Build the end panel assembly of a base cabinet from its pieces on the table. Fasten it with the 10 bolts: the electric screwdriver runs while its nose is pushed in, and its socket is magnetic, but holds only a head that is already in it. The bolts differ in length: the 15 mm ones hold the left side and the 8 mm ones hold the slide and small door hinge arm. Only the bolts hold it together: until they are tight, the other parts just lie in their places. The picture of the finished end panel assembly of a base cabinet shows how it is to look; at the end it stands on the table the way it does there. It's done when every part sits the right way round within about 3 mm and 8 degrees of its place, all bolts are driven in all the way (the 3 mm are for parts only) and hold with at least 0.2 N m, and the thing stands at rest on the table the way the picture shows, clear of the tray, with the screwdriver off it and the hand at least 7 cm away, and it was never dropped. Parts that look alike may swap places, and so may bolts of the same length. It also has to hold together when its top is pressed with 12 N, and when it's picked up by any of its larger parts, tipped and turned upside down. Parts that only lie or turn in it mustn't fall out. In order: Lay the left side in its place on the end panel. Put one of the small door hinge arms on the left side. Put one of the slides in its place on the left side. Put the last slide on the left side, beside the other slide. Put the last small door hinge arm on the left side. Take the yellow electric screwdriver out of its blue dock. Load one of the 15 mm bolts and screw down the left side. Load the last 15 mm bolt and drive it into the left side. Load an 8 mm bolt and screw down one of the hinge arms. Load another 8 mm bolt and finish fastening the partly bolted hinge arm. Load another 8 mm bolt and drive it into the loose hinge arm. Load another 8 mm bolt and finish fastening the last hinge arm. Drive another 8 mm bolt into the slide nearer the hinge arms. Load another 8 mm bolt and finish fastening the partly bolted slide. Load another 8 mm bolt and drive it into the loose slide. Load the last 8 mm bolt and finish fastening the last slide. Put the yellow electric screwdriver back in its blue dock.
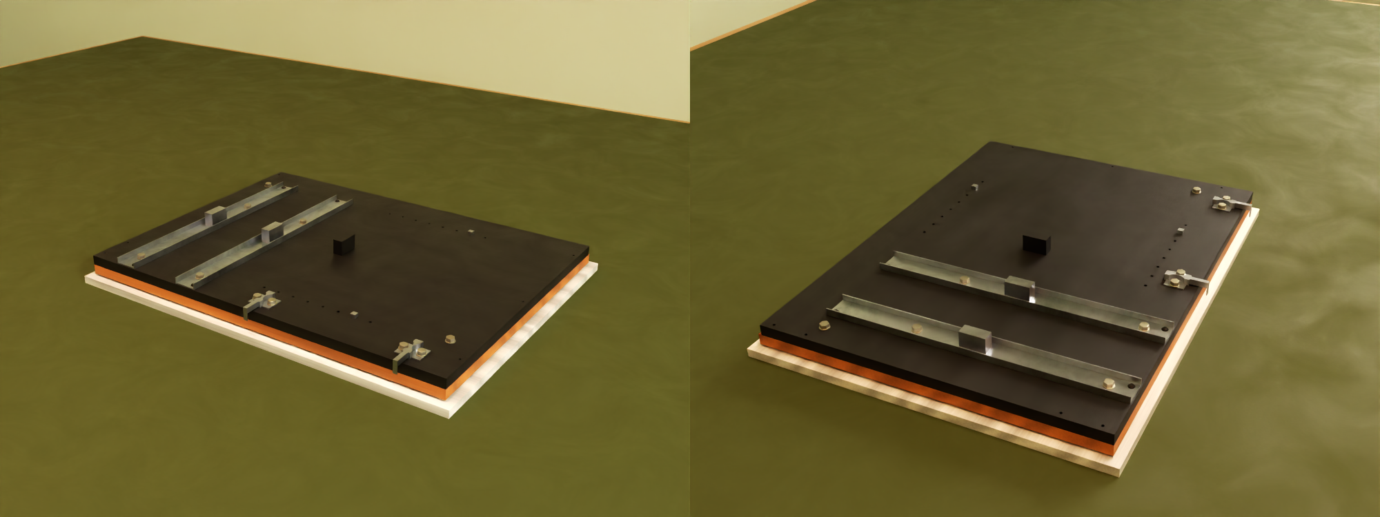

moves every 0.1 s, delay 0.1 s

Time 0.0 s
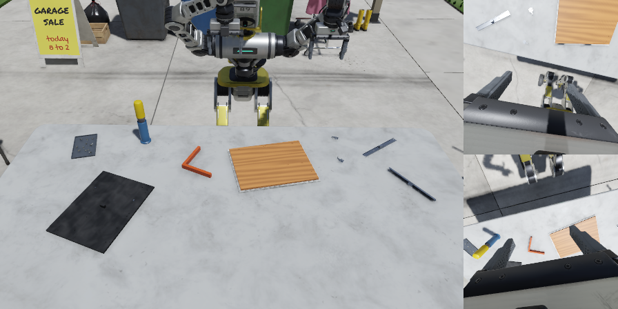C541 R494656577500600500600500498110e442634613 L591654563500600500400500501110e610632625

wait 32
R500501500 L500501500
Re496496499 Le504496501
Re494493498 Le507492502
Re493491498 Le509490502
Re492490498 Le509489502
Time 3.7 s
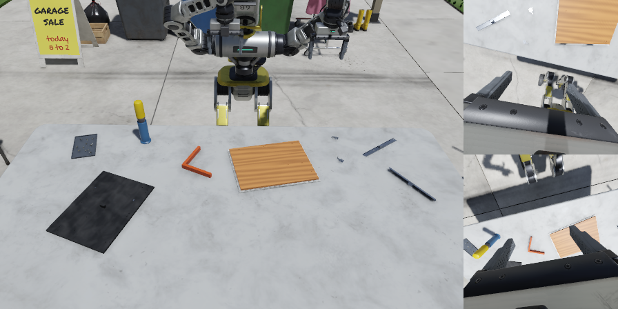C541 R494656577500600500600500498110e440632612 L591654563500600500400500501110e612629626

Re492488497 Le510488502
Re492488497 Le510487502
Re492488497 Le509487502
Re493488498 Le508487502
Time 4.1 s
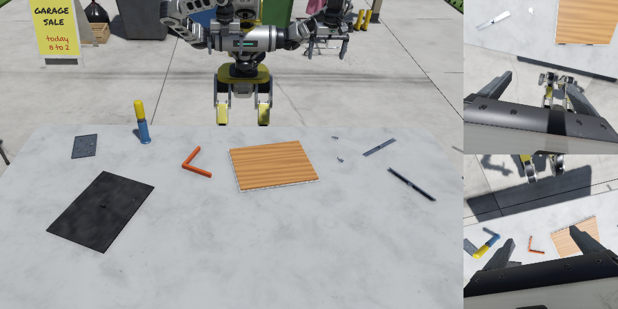C541 R494656577500600500600500498110e437628611 L591654563500600500400500501110e616625626

Re494489498 Le507488501
Re495490498 Le506490501
R500499500 L500499500
Re498494499 Le503494500
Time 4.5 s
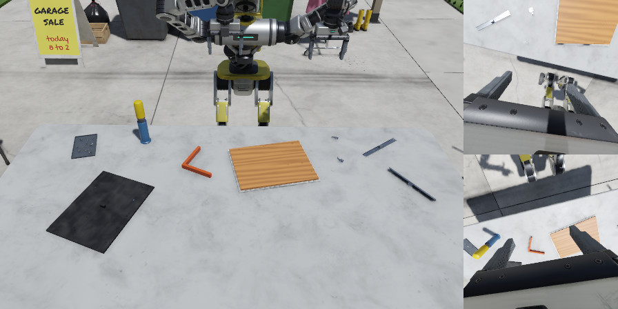C541 R494656577500600500600500498110e435623610 L591654563500600500400500501110e619620627

hold
hold
hold
hold
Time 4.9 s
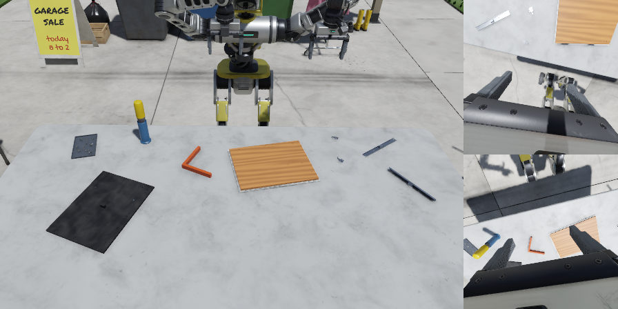C541 R494656577500600500600500498110e434621610 L591654563500600500400500501110e620618627

hold
hold
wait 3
L500500498499502500500
L500499497497503500500
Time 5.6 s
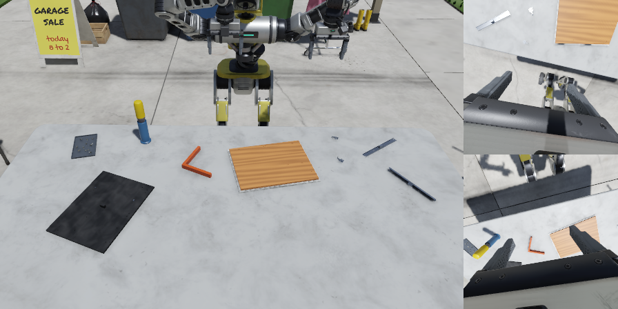C541 R494656577500600500600500498110e434621610 L591654563500600500400500502110e620618627

L499498495495505500500e501497505
L499497493494506500500
L499497492493508500500e501496506
L500497491491510499500e501495509
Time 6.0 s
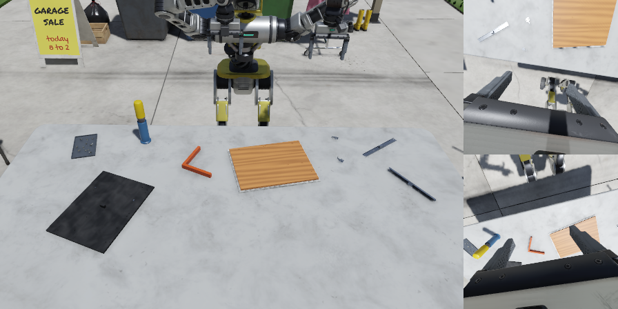C541 R494656577500600500600500498110e434621610 L591653561500600492400501510110e620617628

L500495489489512499500e501495510
L499493487488513498500e502495510
L499492486487515497500e502495511
L499490486485516497500e502495513
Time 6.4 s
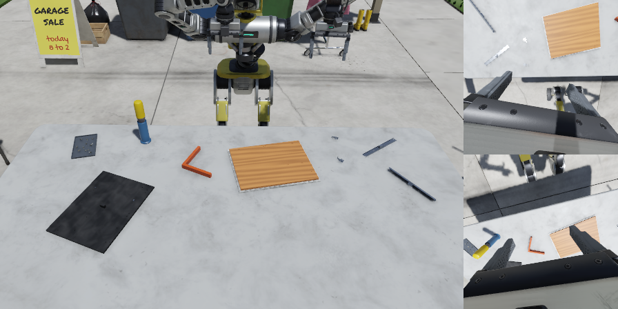C541 R495656577500600500600500498110e434621610 L591651556499597475404506528110e620615632

L499488486484518495500e502495515
L499485485482519493500e502494516
L499482484481520492500e503494517
L499480485480522490500e503495518
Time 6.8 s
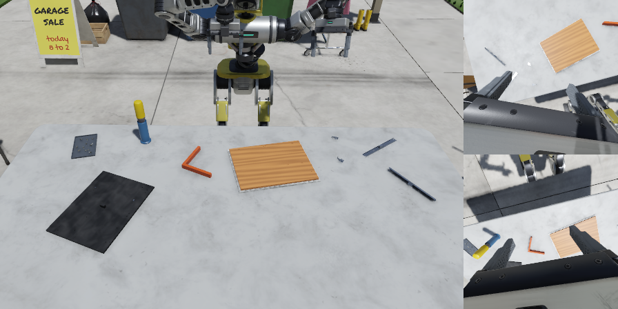C541 R494656577500600501600500498110e434621610 L590645549497588452417525550110e621613638

L498478487479522488500e503496519
L498475489478522486500e503497521
L497473490476523484500e503497521
L496472492475523481500e503498521
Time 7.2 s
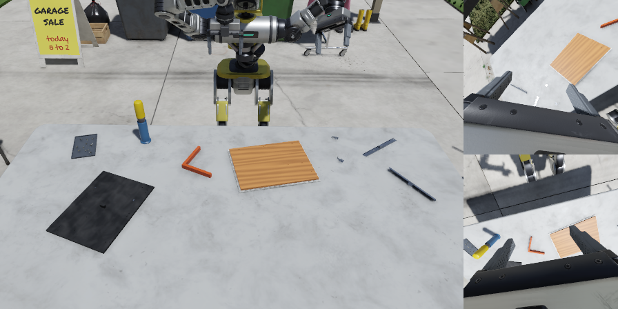C541 R494656577500600501600500498110e434621610 L590635543492569428445557561110e622611647

L495472493475523478500e503499520
L494473495474523475500e503500518
L493473498472522472500e503500517
L491473502471520470500e503501517
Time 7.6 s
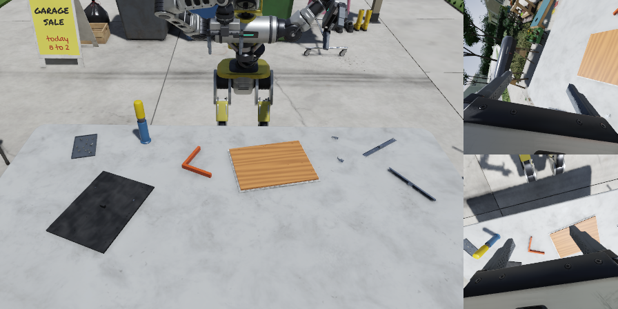C541 R494656577500600501600500498110e434621610 L587621541482537409499592538110e624610657

L489473506470519469500e503502517
L490471511468518468500e505504518
L494469517464516467500
L496470524462514467500
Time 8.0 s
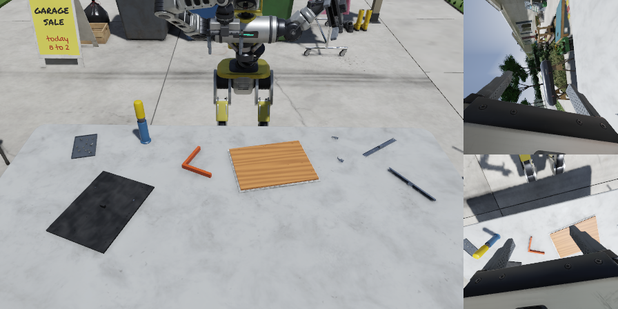C541 R494656577500600501600500498110e434621610 L584609545466503406549586485110e626612665

L494474531461513467500e511515519
L494476538459512469500e514519519
L502479543459510473500
L513484543464508480500
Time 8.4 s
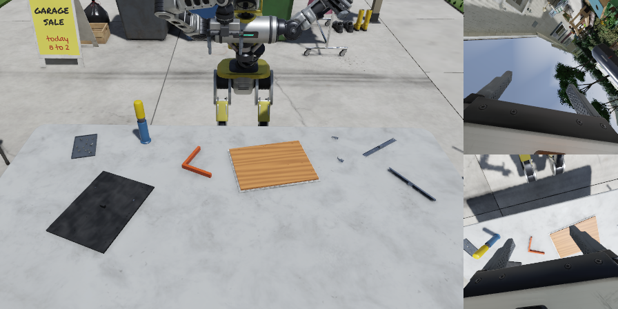C541 R494656577500600501600500498110e434621610 L582598561444471422572530437110e632621674

L516492540470507485500e520535512
L512501536473507485500e520537506
L505511533475508484500e519539500
L499520530477510483500e516538495
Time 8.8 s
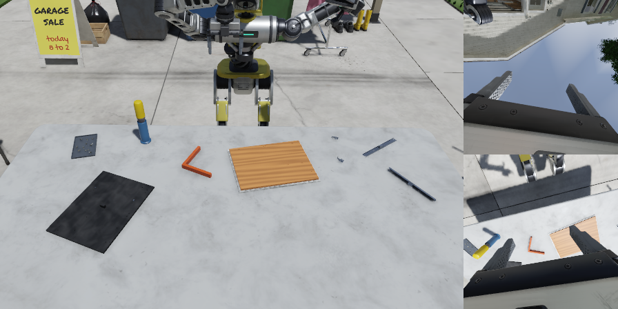C541 R494656577500600500600500498110e434621610 L587597576430458442567488427110e639633677

L494527527478511482500e514536490
L489533524479511481500e512534486
L484539521481512480500e510531482
L482544518482513479500e507528478
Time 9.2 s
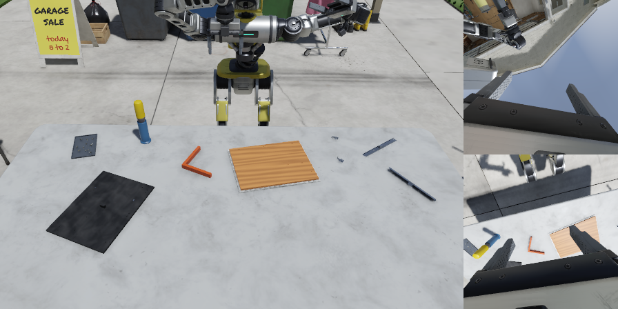C541 R495656577500600500600500498110e434621610 L583610588411466468546447429110e645649674

L481548514483514478500e505524475
L481550511484514477500
L482550509485514476500
L484552507486514475500
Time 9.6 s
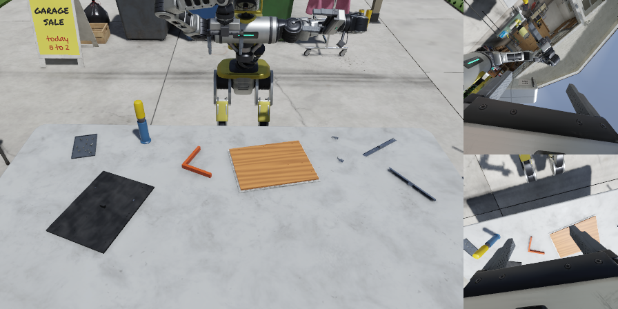C541 R494656577500600500600500498110e434621610 L573634595400499496503419442110e647660661

L487551504486514474500e499512469
L491549501487513473500e497506470
Re500501500 L496546498488512473500e496501472
L500544495489511474500
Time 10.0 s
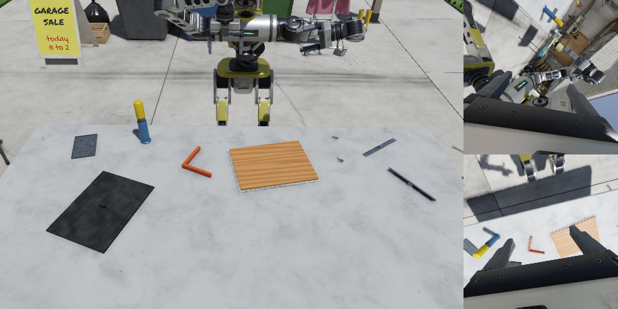C541 R494656577500600501600500498110e434620610 L569655596407535512463416460110e647664650

L504542492487512469500e493493470
L507537490487512469500e492487473
Re500503500 L510531489490509474500
L513525488491507476500e493490481
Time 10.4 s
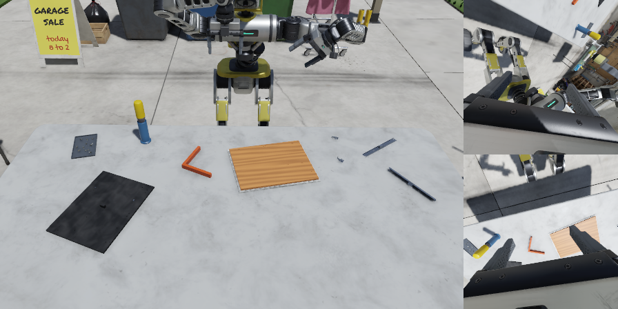C541 R494656577500600501600500498110e434620610 L571670592430569517429432481110e645662640

Re501502501 L515519486492506476500
L515513487492505478500e493485486
L516510487493504479500
L516505487493503481500e494484491
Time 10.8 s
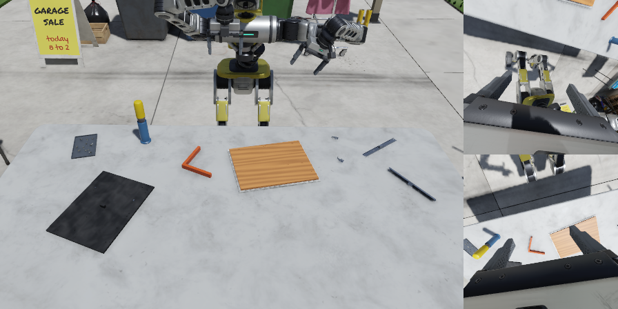C541 R494656577500600501600500498110e434621610 L577677586459591512409460494110e641658632

L515504488494502483500
L514500489494502484500
L513499491495501486500e495490494
L511498492496501488500
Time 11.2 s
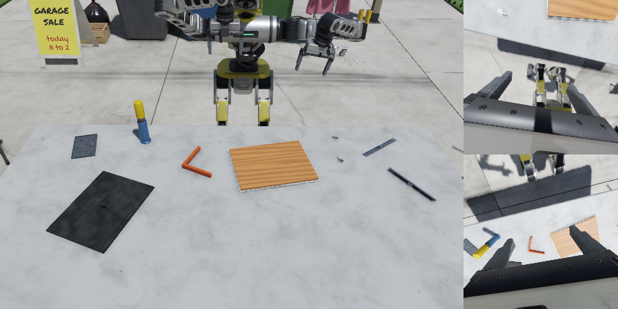C541 R494656577500600501600500498110e434621610 L584679582485599505401485500110e639653628

L509497493497501491500
L507498495497500493500
L505498497498500495500
L503499498499500497500
